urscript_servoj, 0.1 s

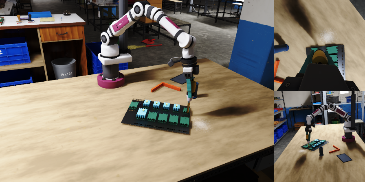R joints -24 47 71 -11 60 -38, 494 236 129, 15 14 -98, 68 -74 0, 37. Camera 1222 -380 621, -80 37 -47, 41 91 2
servoj([-0.4151, 0.8220, 1.2372, -0.1946, 1.0487, -0.6574])
rq_move(138)

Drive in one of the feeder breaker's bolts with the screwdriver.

servoj([-0.4185, 0.8234, 1.2442, -0.1986, 1.0354, -0.6471])
rq_move(252)
